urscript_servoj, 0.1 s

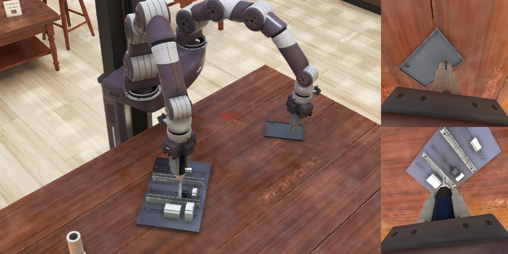R joints 41 13 28 98 0 41 -26, 343 -433 181, 1 -1 -100, 26 97 0, 33. L joints -10 56 17 61 6 48 -119, 556 86 45, -4 -7 -100, 83 -56 1, 2. Torso joints 668. Base. Camera 860 -1362 1218, -35 68 -64, 89 46 1
servoj([0.7131, 0.2190, 0.4851, 1.7084, 0.0021, 0.7205, -0.4548]) # right
rq_move(167) # right
servoj([-0.1713, 0.9733, 0.3052, 1.0633, 0.1042, 0.8361, -2.0715]) # left
rq_move(250) # left
set_torso([0.668])
set_base([0.000, 0.000, 0.0000])

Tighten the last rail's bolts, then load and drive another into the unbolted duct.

servoj([0.8389, 0.1505, 0.5097, 1.7900, -0.0045, 0.6878, -0.5744]) # right
rq_move(254) # right
servoj([-0.1712, 0.9740, 0.3052, 1.0629, 0.1034, 0.8348, -2.0710]) # left
rq_move(255) # left
set_base([0.000, 0.000, 0.0007])
